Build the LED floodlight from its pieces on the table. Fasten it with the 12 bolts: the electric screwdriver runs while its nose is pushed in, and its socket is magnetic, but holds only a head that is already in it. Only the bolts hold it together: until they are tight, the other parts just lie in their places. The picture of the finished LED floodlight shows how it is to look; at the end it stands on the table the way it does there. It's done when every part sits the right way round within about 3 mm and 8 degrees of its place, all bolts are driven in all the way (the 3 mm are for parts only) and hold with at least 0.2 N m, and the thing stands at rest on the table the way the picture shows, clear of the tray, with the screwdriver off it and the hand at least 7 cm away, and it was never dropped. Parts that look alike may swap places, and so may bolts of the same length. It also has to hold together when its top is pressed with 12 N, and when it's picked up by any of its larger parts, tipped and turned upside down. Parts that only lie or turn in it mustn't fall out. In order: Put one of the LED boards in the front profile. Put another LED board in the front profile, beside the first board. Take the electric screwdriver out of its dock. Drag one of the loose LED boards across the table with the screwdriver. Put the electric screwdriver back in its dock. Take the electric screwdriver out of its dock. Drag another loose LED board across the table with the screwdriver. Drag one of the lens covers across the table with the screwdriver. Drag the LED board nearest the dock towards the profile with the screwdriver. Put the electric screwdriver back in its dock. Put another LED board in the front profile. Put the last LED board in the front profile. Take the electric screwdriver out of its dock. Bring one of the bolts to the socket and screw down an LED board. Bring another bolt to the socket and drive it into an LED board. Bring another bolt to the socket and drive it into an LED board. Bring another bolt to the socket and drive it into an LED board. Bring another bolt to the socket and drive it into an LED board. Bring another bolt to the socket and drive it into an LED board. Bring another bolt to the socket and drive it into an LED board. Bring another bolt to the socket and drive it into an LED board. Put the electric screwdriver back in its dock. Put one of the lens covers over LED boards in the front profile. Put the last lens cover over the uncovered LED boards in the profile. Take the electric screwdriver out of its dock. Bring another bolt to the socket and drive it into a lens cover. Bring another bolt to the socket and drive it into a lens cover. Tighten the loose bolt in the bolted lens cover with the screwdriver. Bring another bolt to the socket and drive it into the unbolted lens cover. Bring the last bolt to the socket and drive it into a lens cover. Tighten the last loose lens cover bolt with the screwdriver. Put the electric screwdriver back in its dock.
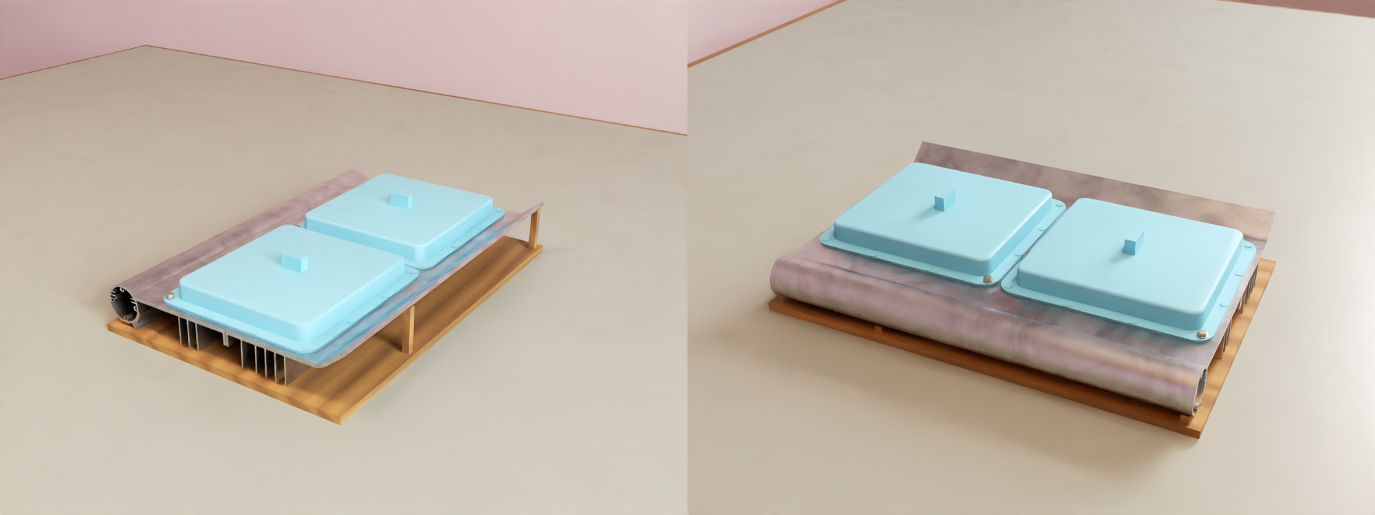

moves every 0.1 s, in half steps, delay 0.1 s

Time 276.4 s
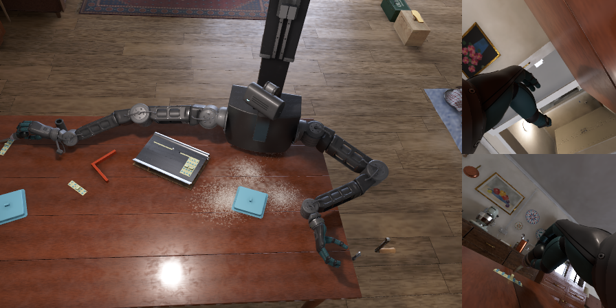C553 R283831505410544505456410502028t516527624i521569625m504569624r488566622e420810529 L640826369584500445555500584075t515498625i521408626m504408625r488408622e690810460

R520498498500500500500
R525494496499500498500
R533490494500500496500
R540488490501500493500
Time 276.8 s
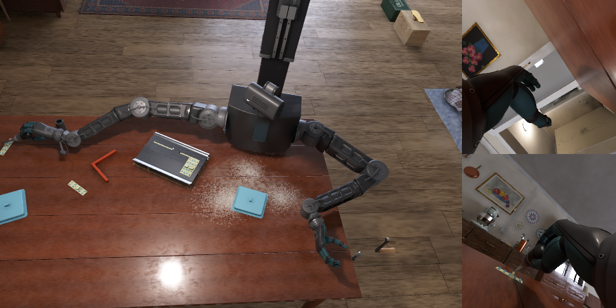C553 R288831505411545505455410502028t516527624i521569625m504569624r488566622e420804534 L640827369584500445555500584075t515498625i521408626m504408625r488408622e690810460

R544486490500500491500
R547486490500500491500
R535478493501500493500
R518470495500500496500
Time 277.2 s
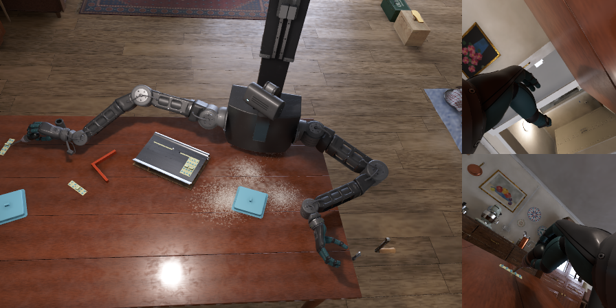C553 R298828503414550506450414502028t516527624i521569625m504569624r488566622e423789543 L640827369584500445555500584075t515498625i521408626m504408625r488408622e690810460

R500462500
R490458503499498498500
R490468503
hold
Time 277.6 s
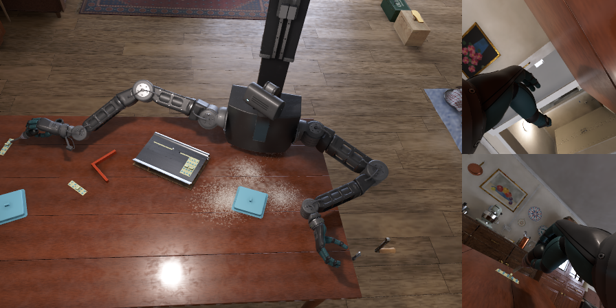C553 R298820503415552505448414502028t516527624i521569625m504569624r488566622e424786545 L640827369584500445555500584075t515498625i521408626m504408625r488408622e690810460

hold
hold
hold
hold
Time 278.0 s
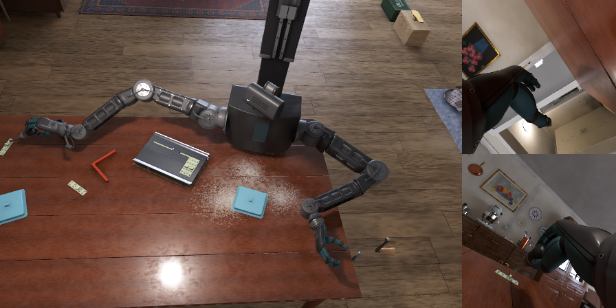C553 R298820503415552505448415502028t516527624i521569625m504569624r488566622e424786545 L640826369584500445555500584075t515498625i521408626m504408625r488408622e690810460

hold
hold
hold
hold
hold
hold
hold
hold
hold
hold
hold
Rm501492497
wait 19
Rt505534486
hold
hold
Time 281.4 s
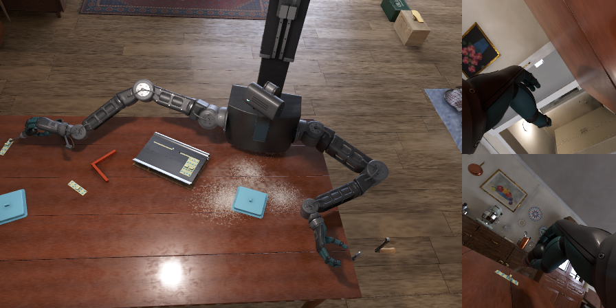C553 R298820503415552505448415502028t516527624i521569625m505569624r488566622e424786545 L640827369584500445555500584075t515498625i521408626m504408625r488408622e690810460

Rt503534486
hold
hold
hold
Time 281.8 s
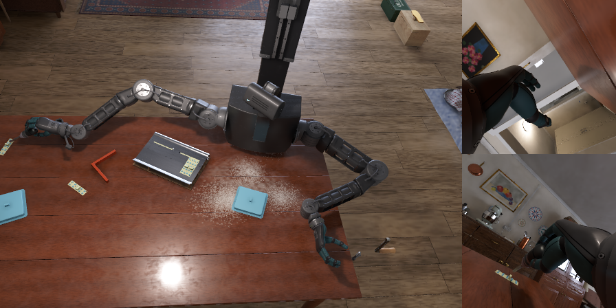C553 R298820503415552505448415502028t516526624i521569625m505569624r488566622e424786545 L640827369584500445555500584075t515498625i521408626m504408625r488408622e690810460

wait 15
Rm501492498
hold
hold
hold
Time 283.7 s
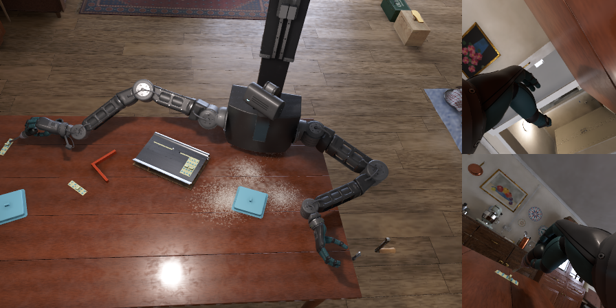C553 R298820503415552505448415502028t516527624i521569625m505569625r488566622e424786545 L640827369584500445555500584075t515498625i521408626m504408625r488408622e690810460

hold
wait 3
Rt503534486
Rm500492497
hold
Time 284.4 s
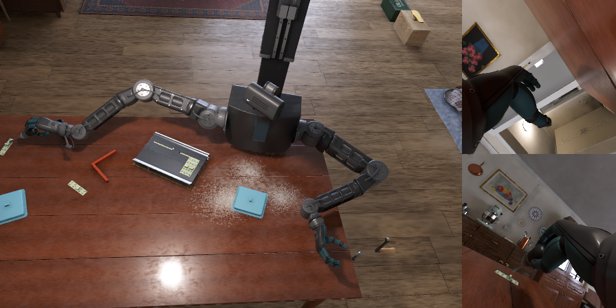C553 R298820503415552505448415502028t516527624i521569625m505569625r488566622e424786545 L640826369584500445555500584075t515498625i521408626m504408625r488408622e690810460

hold
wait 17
R496498500
R480496502499500498500
R466496505500500496500
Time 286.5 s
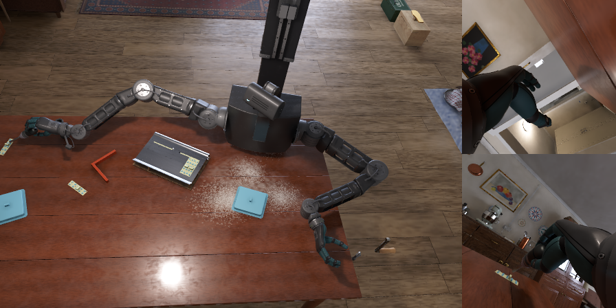C553 R297820503415552505448415502028t516527624i521569625m504569625r488566622e424786545 L640826369584500445555500584075t515498625i521408626m504408625r488408622e690810460

R456494508499500494500
R450494509499500494500
R448492510499500494500
R450492509499498494500
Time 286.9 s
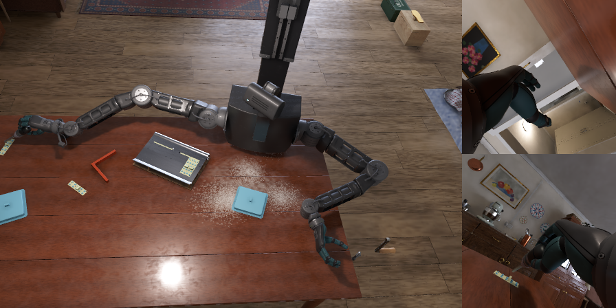C553 R289820504417556504444417502028t516527624i521569625m504569625r488566622e422793540 L640827369584500445555500584075t515498625i521408626m504408625r488408622e690810460

R460496506500498496500
R475508504501500497500
R488510504
R496504502
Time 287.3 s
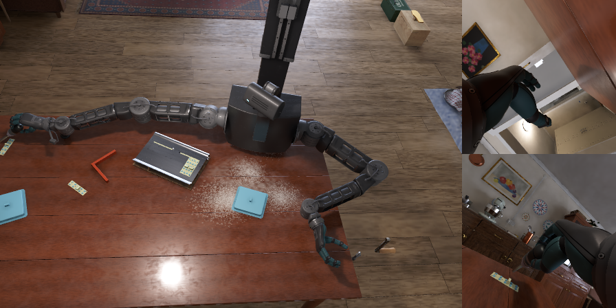C553 R280821506420560504440420502028t516527624i521569625m504569625r488566622e420806529 L640826369584500445555500584075t515498625i521408626m504408625r488408622e690810460

hold
hold
Rm501491497
hold
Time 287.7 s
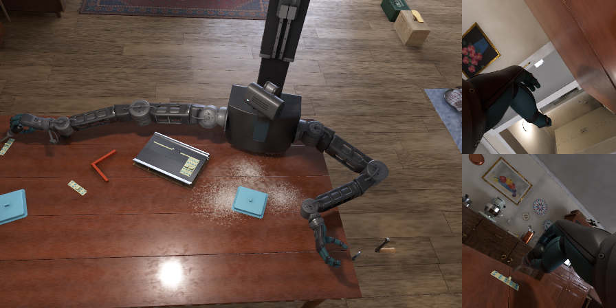C553 R280821506420560504440420502028t516527624i521569625m504569624r488566622e420806528 L640827369584500445555500584075t515498625i521408626m504408625r488408622e690810460

hold
hold
hold
hold
Ri499475491
hold
hold
hold
hold
hold
hold
hold
hold
hold
hold
hold
Rt504534486
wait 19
Rt505534486
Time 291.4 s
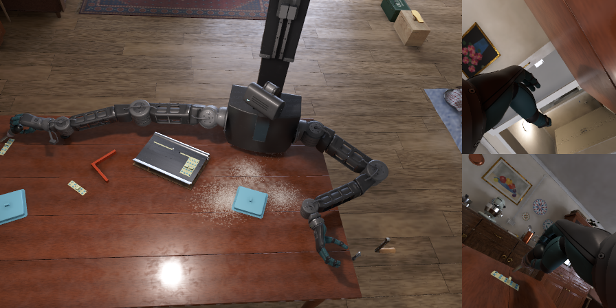C553 R280821506420560504440420502028t516527624i521569625m505569625r488566622e420806528 L640826369584500445555500584075t515498625i521408626m504408625r488408622e690810460

R500500500
R500508500500502500500
R500516500t503534486
R500518500
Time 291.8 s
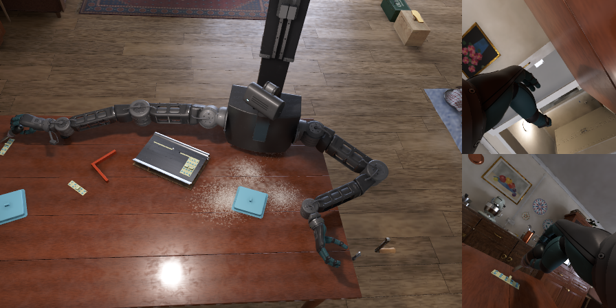C553 R280823506420560504440420502027t517527624i521569625m505569624r488566622e420806528 L640827369584500445555500584075t515498625i521408626m504408625r488408622e690810460

R500512500
R502502499501502497500
R505492497501502493500
R506482499500500487500
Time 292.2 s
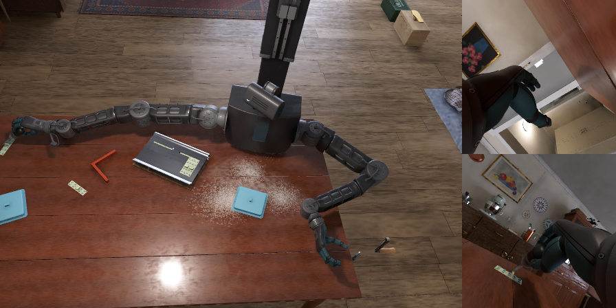C553 R281825506422562505438421503027t517527624i521569625m505569624r488566622e420806529 L640826369584500445555500584075t515498625i521408626m504408625r488408622e690810460

R507478496500500484500
R506474494499500482500
R506474494498500480500
R504474495500500479500
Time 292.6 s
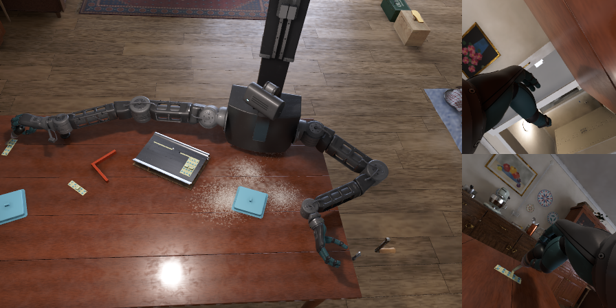C553 R283821505429571505429429504027t517527624i521569625m505569624r488566622e420803531 L640827369584500445555500584075t515498625i521408626m504408625r488408622e690810460

R503476496500498479500
R502476495500498487500
R501474497
R498470501502500504500
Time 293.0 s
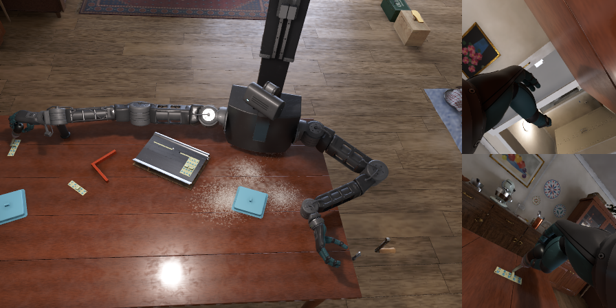C553 R284816504439579504421439504027t517527624i521569625m505569624r488566622e420803525 L640826369584500445555500584075t515498625i521408626m504408625r488408622e690810460

R496470502501500506500
R497482499
R499492498
R500498500501500502500
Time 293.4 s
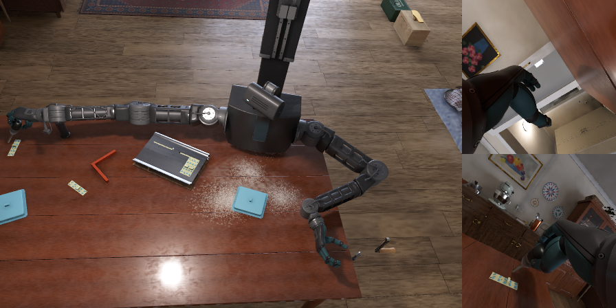C553 R284812505437578504422437503027t517527624i521569625m505569624r488566622e420802524 L640827369584500445555500584075t515498625i521408626m504408625r488408622e690810460

hold
Rt502534486
hold
Rm500491496
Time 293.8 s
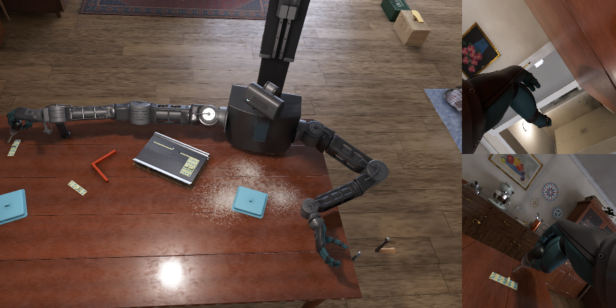C553 R284812505437577504423437503027t515527624i521569625m505569625r488566622e420802525 L640827369584500445555500584075t515498625i521408626m504408625r488408622e690810460

Rt504534486
hold
hold
hold
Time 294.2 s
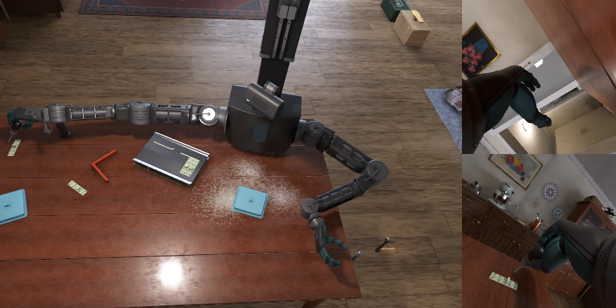C553 R284812505437577504423437503027t515527624i521569625m504569624r488566622e420802525 L640827369584500445555500584075t515498625i521408626m504408625r488408622e690810460

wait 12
Rt505534486
hold
hold
hold
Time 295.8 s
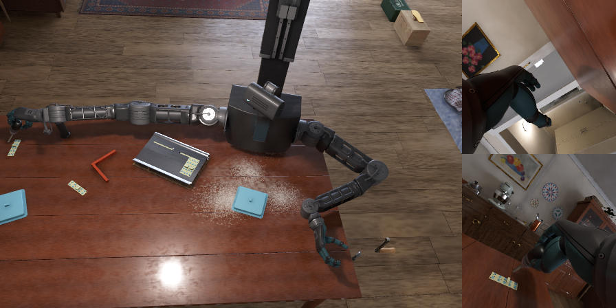C553 R284812505437577504423437503027t516527624i521569625m504569624r488566622e420802525 L640826369584500445555500584075t515498625i521408626m504408625r488408622e690810460

hold
Rt503534486
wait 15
Rm501492497
Rt503534486
hold
hold
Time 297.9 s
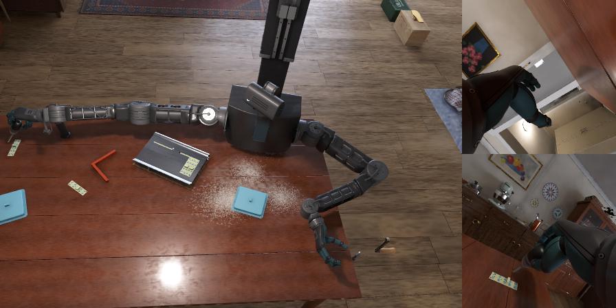C553 R284812505437577504423437503027t516527624i521569625m505569624r488566622e420802525 L640826369584500445555500584075t515498625i521408626m504408625r488408622e690810460

hold
R498496501
R497498506501498506500
R498504505499496510500
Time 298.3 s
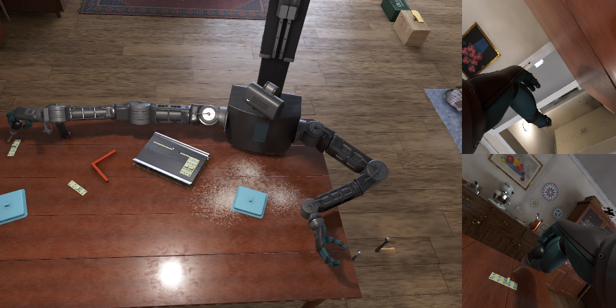C553 R284812505436577504423436503027t516527624i521569625m505569624r488566622e420802525 L640826369584500445555500584075t515498625i521408626m504408625r488408622e690810460

R505512502500494509500
R505516497498494505500
R502516499499496503500
R500510500
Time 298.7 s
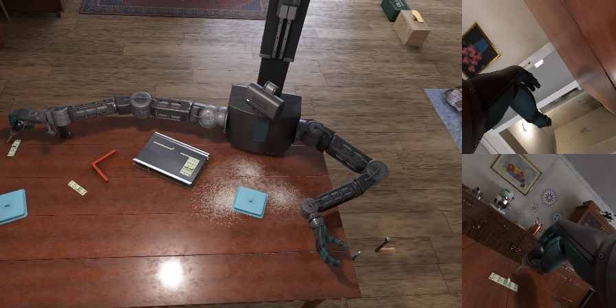C553 R284815505432573501427432500027t516527624i521569625m505569624r488566622e421798534 L640827369584500445555500584075t515498625i521408626m504408625r488408622e690810460

hold
hold
R500496500
hold
